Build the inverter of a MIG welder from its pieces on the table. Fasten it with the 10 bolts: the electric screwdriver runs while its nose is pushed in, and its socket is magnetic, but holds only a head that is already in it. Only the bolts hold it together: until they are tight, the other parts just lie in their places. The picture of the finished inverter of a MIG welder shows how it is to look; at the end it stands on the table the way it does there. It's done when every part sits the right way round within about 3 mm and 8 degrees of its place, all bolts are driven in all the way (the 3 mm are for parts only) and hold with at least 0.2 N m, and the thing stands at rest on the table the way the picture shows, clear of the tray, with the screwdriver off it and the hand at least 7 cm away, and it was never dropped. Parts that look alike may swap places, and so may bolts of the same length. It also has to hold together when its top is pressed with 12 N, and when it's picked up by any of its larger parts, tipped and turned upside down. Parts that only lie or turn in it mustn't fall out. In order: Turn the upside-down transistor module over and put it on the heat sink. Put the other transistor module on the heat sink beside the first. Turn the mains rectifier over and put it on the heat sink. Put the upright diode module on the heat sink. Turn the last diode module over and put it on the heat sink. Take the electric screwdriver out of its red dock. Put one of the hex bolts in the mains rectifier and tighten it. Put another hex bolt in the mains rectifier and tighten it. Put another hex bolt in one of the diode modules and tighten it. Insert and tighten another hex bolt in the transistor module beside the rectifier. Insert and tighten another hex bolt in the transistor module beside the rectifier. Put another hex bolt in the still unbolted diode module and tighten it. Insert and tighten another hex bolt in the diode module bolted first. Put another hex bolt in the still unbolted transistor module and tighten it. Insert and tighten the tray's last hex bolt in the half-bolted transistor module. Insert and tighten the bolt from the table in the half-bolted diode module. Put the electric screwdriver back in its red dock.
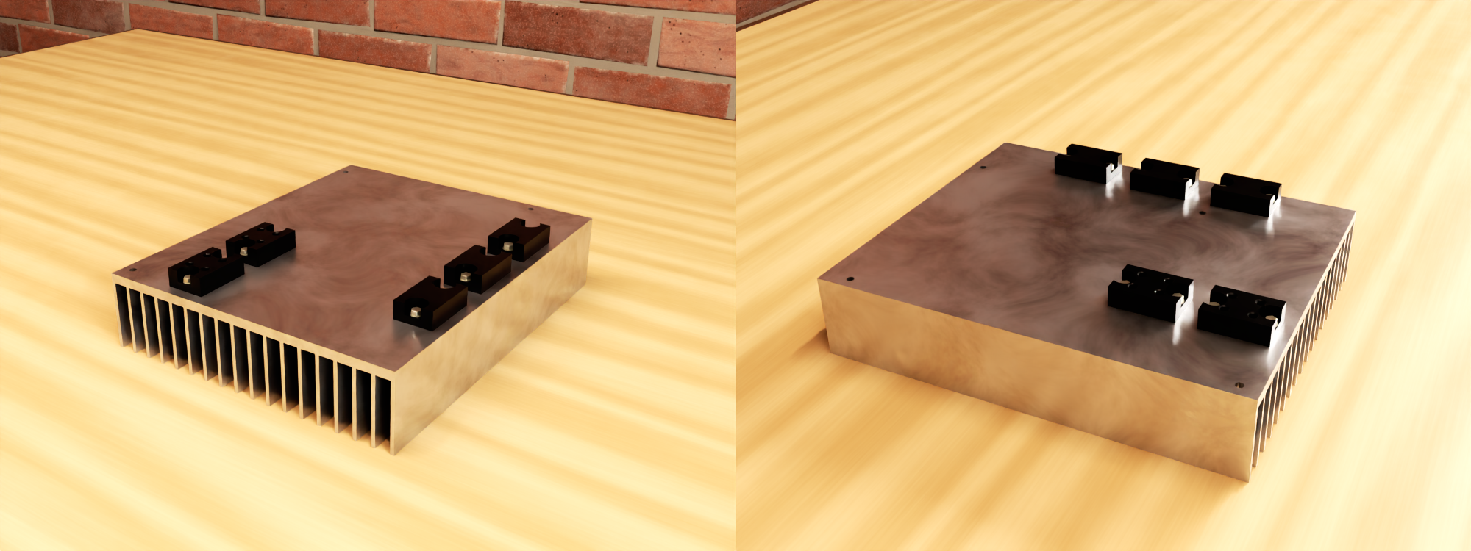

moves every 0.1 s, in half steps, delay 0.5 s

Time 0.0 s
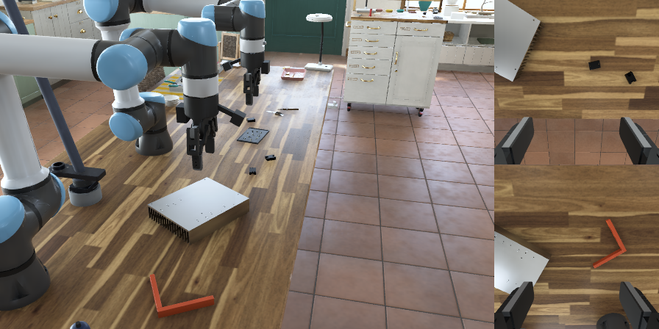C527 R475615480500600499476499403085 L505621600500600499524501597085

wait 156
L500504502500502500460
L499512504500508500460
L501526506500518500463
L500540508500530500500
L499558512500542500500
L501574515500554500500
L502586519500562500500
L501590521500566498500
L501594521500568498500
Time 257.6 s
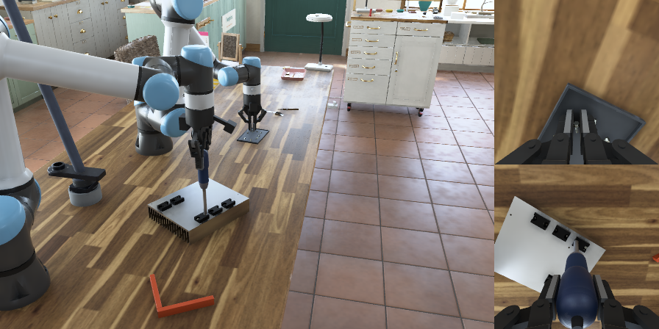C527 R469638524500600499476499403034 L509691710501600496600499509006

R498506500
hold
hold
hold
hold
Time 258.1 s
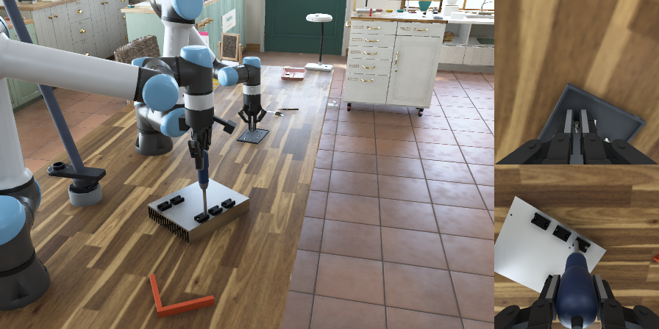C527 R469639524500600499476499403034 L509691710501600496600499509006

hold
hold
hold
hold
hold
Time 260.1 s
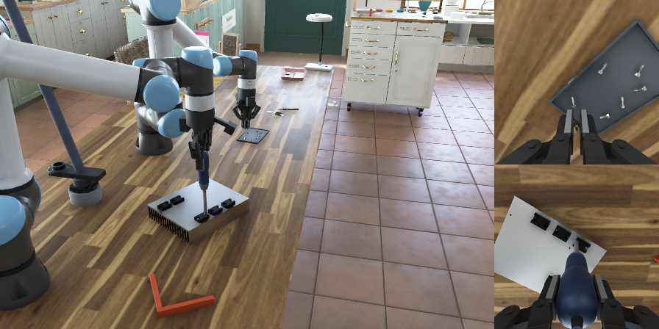C527 R469639524499600499476499403034 L500680689496599484591511540006

R498508500 L460490403486458526500
L461490401488460528500
L461490401488460528500
L461488399488460528500
R498508500 L461490399489462530500
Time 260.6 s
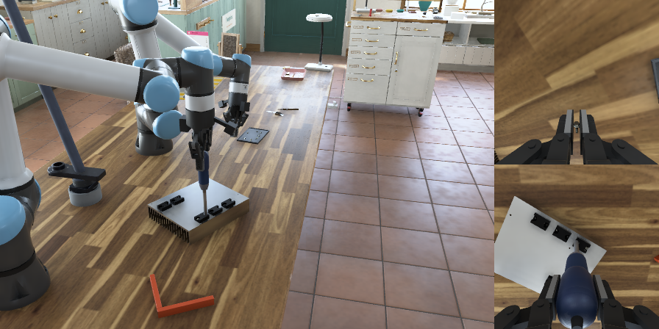C527 R469639524499600499476499403034 L488678661488594467564533570006

L458492396489462532500
R498508500 L458492396489462532500
L458492396490462535500
L459492399490464535500
L458490402490466535500
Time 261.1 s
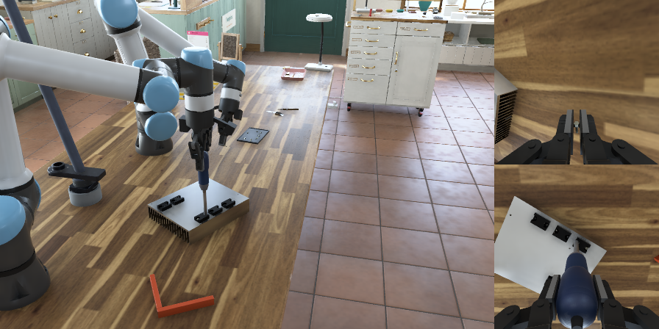C527 R469639524500600499476499403034 L477675634480586452524551582006

R500508500 L457490400491468539500
L463494401493468539500
L463494399493468539500
R498508498 L461492399493470539500
L460492397493472541500
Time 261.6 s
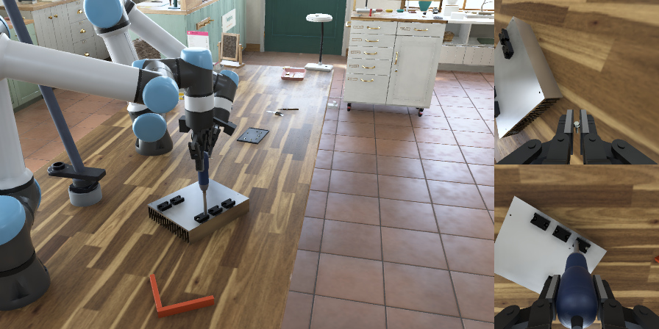C527 R469640524500600499476499403034 L466672606474574438478558579006

L457490398493472541500
L457490400493474541500
L457494398494474544500
L459498401494476544500
L461498409493480541500
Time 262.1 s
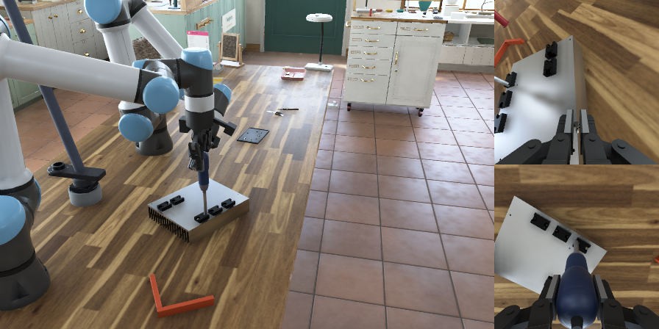C527 R469640524500600499476499403034 L455670579467560427438544565006

L467502421494484536500
L471508436494490527500
L480514454494494517500
L488516473
L495512487
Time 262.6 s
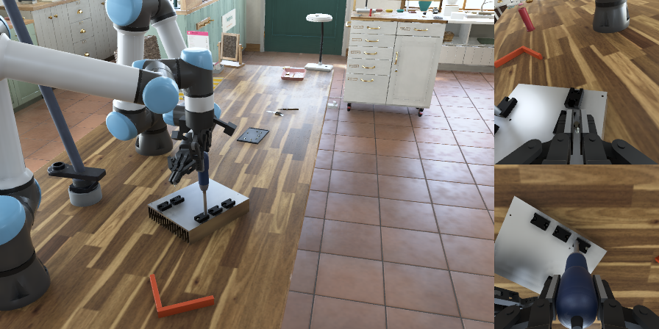C527 R469640524500600499476499403034 L443668551464545418413515547006

hold
hold
hold
hold
hold
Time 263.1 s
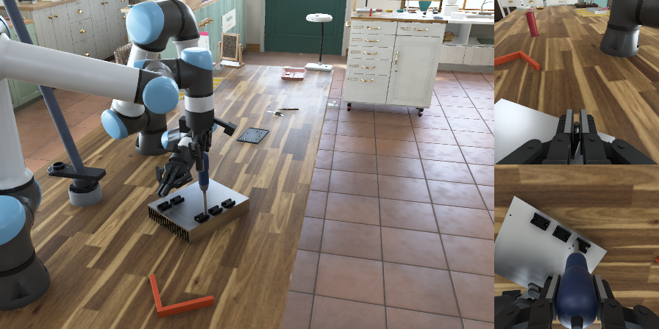C527 R469640524500600499476499403034 L437671538462537415409500541006

hold
hold
hold
hold
hold
hold
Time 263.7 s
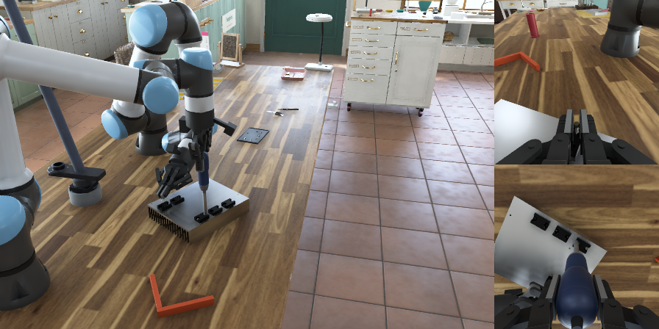C527 R469640524500600499476499403034 L437671538462536415409501541006

hold
hold
hold
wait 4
R500500500 L503500507500500498500
R500492500 L507500516499502494500
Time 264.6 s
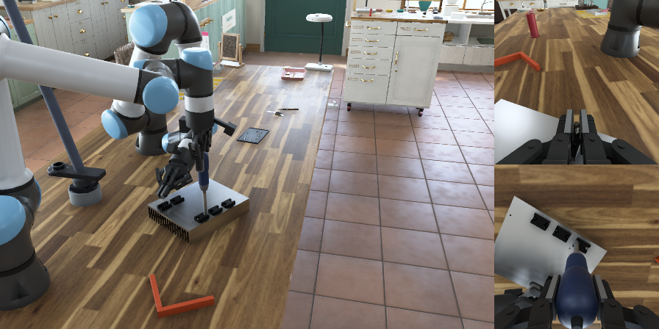C527 R469640524500600499476499403034 L437671538462536415409501541006

R500482500 L513502532501506486500
R500466498 L520504548501508478500
R500464498 L528504566503512470500
R500474500 L535506580504516464500
L539506591505520460500
R500494500 L540506597506522456500
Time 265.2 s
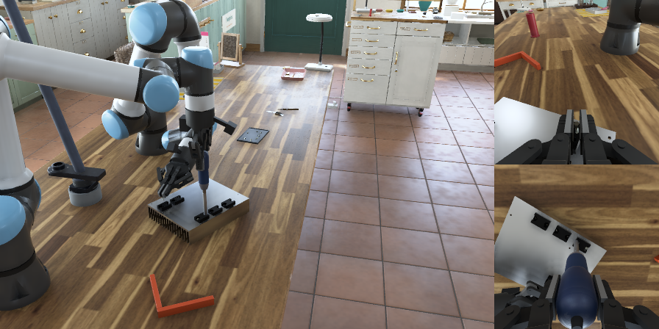C527 R469639524500600499476499403034 L438671541462537415409504542006

L539506601506524456500
L536506604507526459500
L536506603507526459500
L540506597509528459500
L544506594509530461500
